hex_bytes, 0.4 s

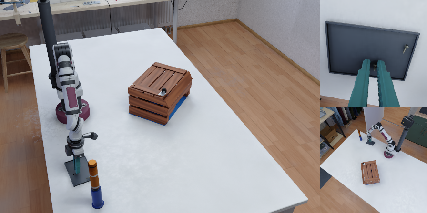R -335 1116 1009, -9 100 -5, 49 0 -87, 12. Camera 1144, 1 61 79, 100 -2 0

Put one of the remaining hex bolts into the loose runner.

7FD830847800800800DB1
